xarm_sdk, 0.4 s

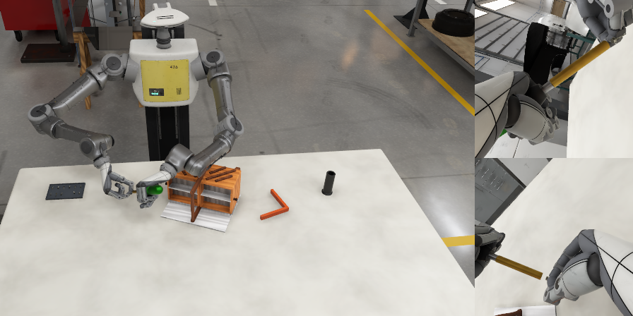R 714 -152 149, 21 89 -41, 72 -42 -55, 0, tips 19 46 123, 19 57 124, 7 47 74, -11 44 66. L 852 -96 180, 67 -14 -73, -21 90 -37, 0, tips 22 -64 116, 22 -41 73, 6 -40 73, -10 -36 68. Base. Camera 2077 -5 1333, -78 15 -60, 15 99 5
right.set_servo_cartesian([714.2, -151.9, 149.4, -126.3, -46.8, 14.9])
right.set_gripper_position(0)
right.move_thumb(18.9, 46.3, 122.7)
right.move_index(19.5, 57.0, 123.6)
right.move_middle(7.0, 46.8, 74.2)
right.move_ring(-10.6, 44.3, 66.3)
left.set_servo_cartesian([851.9, -96.1, 180.3, -153.0, 35.5, -150.4])
left.set_gripper_position(0)
left.move_thumb(22.4, -63.6, 115.5)
left.move_index(21.7, -41.0, 73.0)
left.move_middle(6.1, -39.5, 73.5)
left.move_ring(-10.2, -35.7, 67.5)
base.move(0.0, 0.0, 0.0)

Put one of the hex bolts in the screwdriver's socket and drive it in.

right.set_servo_cartesian([716.9, -150.5, 153.2, -115.2, -44.0, 13.5])
right.move_thumb(18.8, 48.7, 121.5)
right.move_index(19.4, 55.2, 122.8)
right.move_middle(6.9, 47.0, 74.3)
right.move_ring(-10.6, 44.3, 65.7)
left.set_servo_cartesian([851.5, -96.0, 181.3, -153.2, 35.4, -150.6])
left.move_thumb(24.5, -71.2, 109.7)
left.move_index(22.5, -48.9, 60.0)
left.move_middle(5.1, -48.5, 61.5)
left.move_ring(-11.3, -46.6, 59.2)
base.move(0.0, -0.1, 0.0)
